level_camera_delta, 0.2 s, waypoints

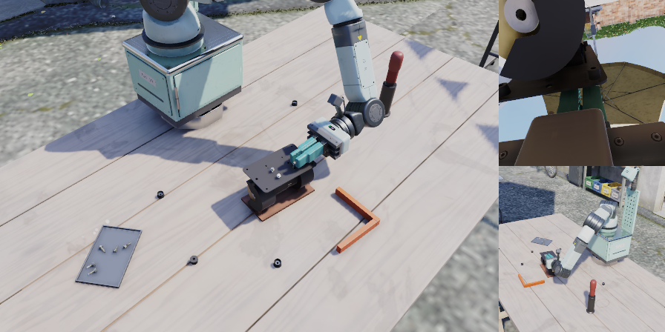R 107 686 706, -78 11 -62, 62 0 -78, 8. Camera 814, 0 71 71, 100 1 0

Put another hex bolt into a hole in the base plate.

R501501499500500500492
